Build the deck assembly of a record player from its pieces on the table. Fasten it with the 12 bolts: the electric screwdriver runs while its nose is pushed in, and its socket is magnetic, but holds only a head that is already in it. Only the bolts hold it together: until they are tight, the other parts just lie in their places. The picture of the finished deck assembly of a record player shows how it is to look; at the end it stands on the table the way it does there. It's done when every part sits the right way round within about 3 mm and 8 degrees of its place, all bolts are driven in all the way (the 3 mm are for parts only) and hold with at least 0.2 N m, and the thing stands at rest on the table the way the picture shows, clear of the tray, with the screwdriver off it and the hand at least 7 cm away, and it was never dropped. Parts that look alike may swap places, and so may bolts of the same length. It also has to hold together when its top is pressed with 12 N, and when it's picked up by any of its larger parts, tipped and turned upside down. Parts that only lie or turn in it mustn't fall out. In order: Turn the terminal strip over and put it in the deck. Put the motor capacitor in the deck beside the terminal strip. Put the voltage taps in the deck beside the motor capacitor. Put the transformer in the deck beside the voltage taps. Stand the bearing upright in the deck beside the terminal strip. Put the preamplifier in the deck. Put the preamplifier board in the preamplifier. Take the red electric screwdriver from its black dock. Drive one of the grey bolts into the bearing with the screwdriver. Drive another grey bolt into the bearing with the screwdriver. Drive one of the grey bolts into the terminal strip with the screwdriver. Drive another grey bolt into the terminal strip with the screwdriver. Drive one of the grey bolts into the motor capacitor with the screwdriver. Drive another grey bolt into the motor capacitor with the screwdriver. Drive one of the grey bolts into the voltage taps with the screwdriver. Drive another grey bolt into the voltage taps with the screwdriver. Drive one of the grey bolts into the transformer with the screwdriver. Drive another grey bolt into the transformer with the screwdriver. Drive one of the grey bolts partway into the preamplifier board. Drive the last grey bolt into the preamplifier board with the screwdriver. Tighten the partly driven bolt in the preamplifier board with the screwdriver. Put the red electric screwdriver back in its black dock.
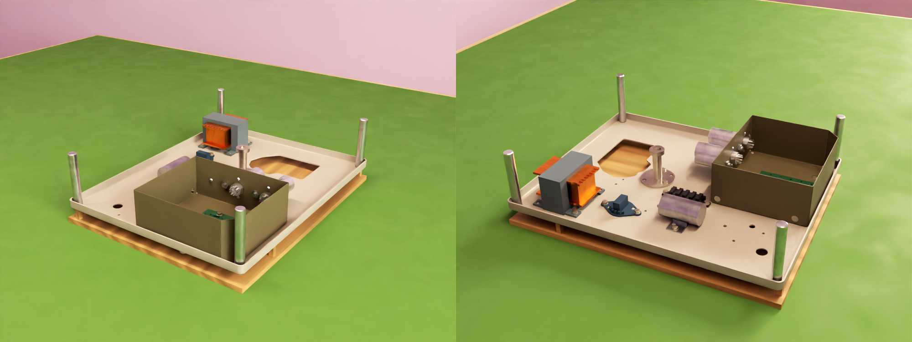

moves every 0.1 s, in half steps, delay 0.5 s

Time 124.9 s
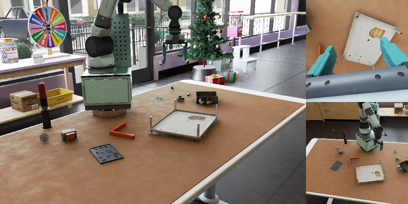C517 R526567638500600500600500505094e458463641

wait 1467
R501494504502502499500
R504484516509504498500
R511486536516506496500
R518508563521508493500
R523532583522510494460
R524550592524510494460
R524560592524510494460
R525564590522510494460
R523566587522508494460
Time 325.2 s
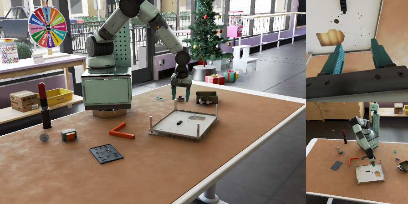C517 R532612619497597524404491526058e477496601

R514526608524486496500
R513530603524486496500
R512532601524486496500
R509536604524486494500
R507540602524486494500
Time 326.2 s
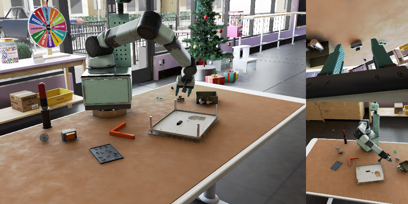C517 R538623674489579560401491495058e495520602

R497524534509496496500
R498512516
R501502502
hold
hold
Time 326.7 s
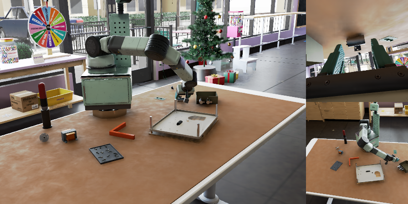C517 R539635697486566574402498483058e503546606

R500500500
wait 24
R499504504
R499508510502500499500
R499510512
R499508512
hold
hold
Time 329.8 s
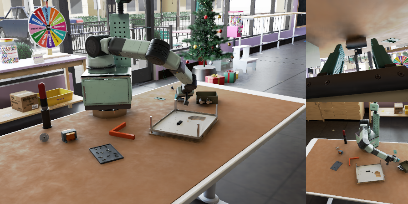C517 R539637700485564576402500481058e504551607

R500500500500500500460
R500500500500500500460
R500500500500500500460
R500500500500500500490
R500500500500500500490
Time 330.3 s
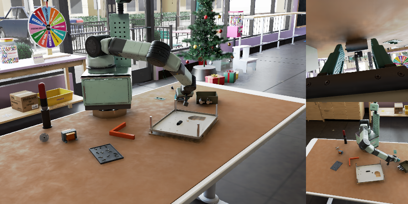C517 R539639703486563576402500481058e504553608

R500500500500500500490
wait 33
Re494514492
Re486532482
Re479544478
Re477550477
Re474554480
Re474558482
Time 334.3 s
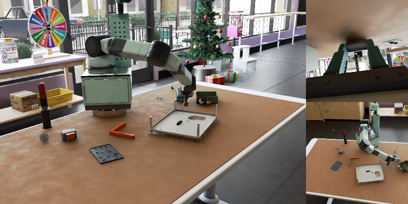C517 R539639703486563576402500481043e504553608

Re473562486
R500496500e475550491
R500486500496502499500
R498478499488500499500
R497480495478500498500e523436506
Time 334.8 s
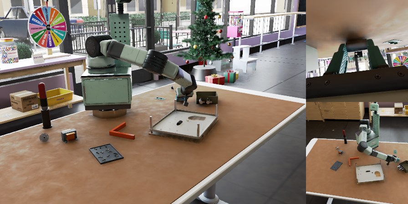C517 R539639703486563576402500481043e500564603

R494484490469500498500
R494486486465500499500
R490488483463500498500
R490490483461500498500
R489490480462500496500
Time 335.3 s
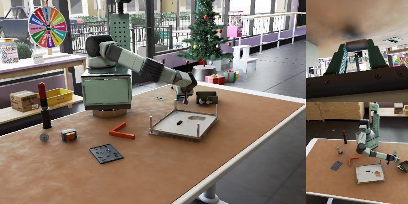C517 R539636703487566574402500482043e497569601

R489490478462500496500
R489490478462502496500
R489492480461502498500
R489494478463500498500
R489494478464500496500
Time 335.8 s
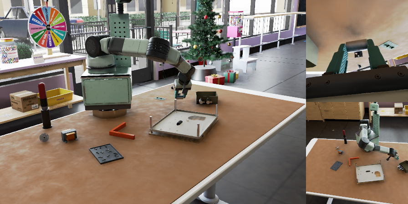C517 R537633699488585551402497483043e505546608

R487494478462502496500e509456565
R487494478462502496500
R487494478462500496500
R489494480462500496500
R489496480462500496500
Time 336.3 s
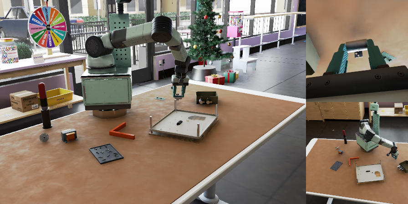C517 R534631694491598520401494485043e510525624

R489498478462502496500
R487498478462502496500
R487498480462500496500
R487500480462500496500
R489502478462502494500
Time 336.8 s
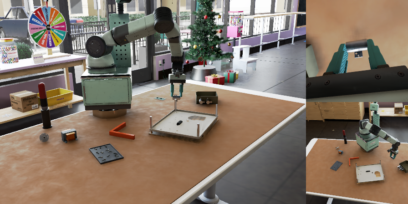C517 R531630688495599486401494488043e512516641

R489502478462502494500
R489502480462500496500
R489504480462500496500e505540557
R488508482462500494500
R488510482462500494500
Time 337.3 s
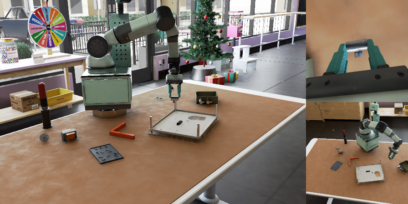C517 R528629683499589454401494491043e513516658

R490512485460500493500
R493514488462500494500
R496518491464500494500
R497520495470500496500e500570531
R499524498480498497500e504564509
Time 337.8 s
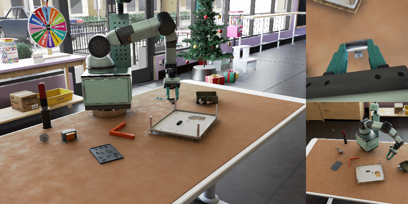C517 R525631677502569427400496494043e514524674

R499522498492498498500
R498514499
R500504500500500500500
R502500501
hold
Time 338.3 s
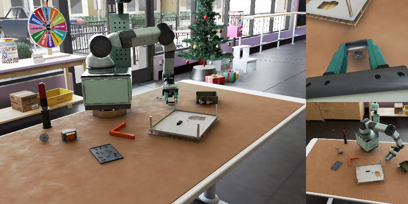C517 R523635675504542409400499495043e514539687

hold
hold
hold
R500500500
hold
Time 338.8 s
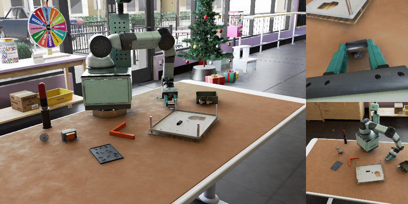C517 R523638674505539408400500494043e514545688

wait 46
R499502502
hold
R500504500
hold
R500504500
hold
hold
R500500500
hold
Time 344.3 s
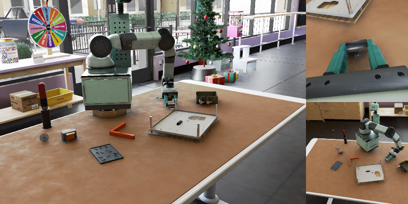C517 R523638674505539408400500494043e514545688

hold
hold
hold
hold
hold
hold
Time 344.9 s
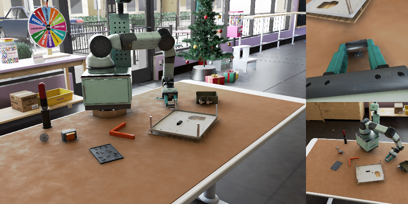C517 R523638674505539408400500494043e514545688

hold
hold
hold
hold
hold
hold
hold
hold
hold
hold
hold
hold
hold
hold
hold
hold
hold
hold
hold
hold
hold
hold
hold
hold
hold
hold
hold
R500500500500500500515
R500500500500500500513
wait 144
R500496508e501502496
R499492520502500501500
R498490522510500501500
R500492516520500501505
R500492508529500502500e510458457
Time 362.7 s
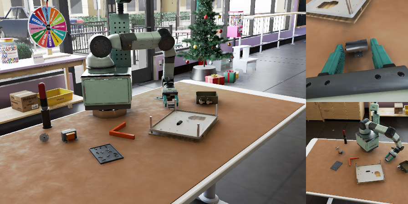C517 R523638674505539408400500494056e514545688

R498492506532500503500
R499490504534502503497
R500490500537502502500
R501490498537500502500
R501492496537500502500
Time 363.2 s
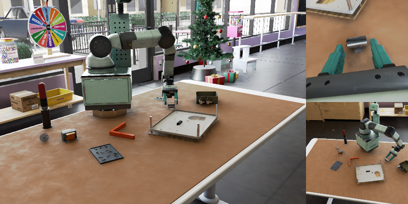C517 R523637678505547412400500494059e515542686

R502492494537500502500
R500492492537502502500
R500496492534500503500
R501500490536500504500e489476412
R500504492536500504500
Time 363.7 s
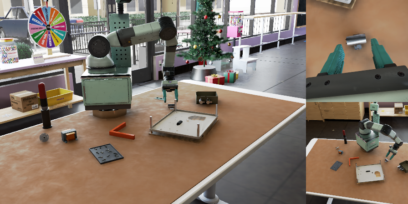C517 R523634679504572431400500494058e516529671

R500506494534500503500
R501508496527500501500
R502512494518500501500
R499512498
hold
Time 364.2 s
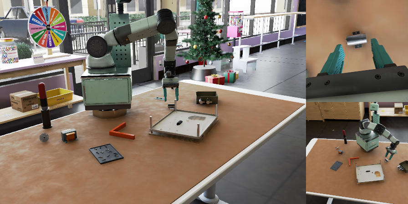C517 R523633677502591458400500494058e514519651

R500502500
hold
hold
hold
hold
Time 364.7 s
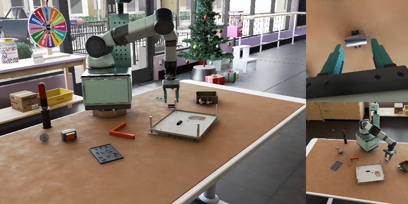C517 R523635676501597474400499494058e512518637

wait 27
R501506498
R502514494
R502516494
R501512496
R499506498
hold
R500500500
R502500501500500500460
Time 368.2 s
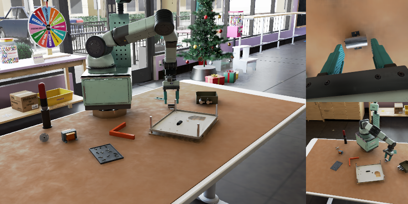C517 R523637675501597474400500494058e512519637

R500500500500500500460
R500500500500500500460
R500500500500500500460
R500500500500500500490
R500500500500500500490
R500500500500500500490
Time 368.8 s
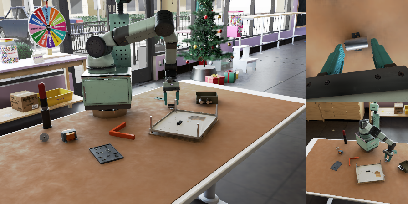C517 R523639675501597474400499494058e513520637

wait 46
R500492500
R501470498502496501500
R500444494502488501500
R497420482502478501500e462432465
R495410467504470501500
R495416443504466501500
R494430424502464501500
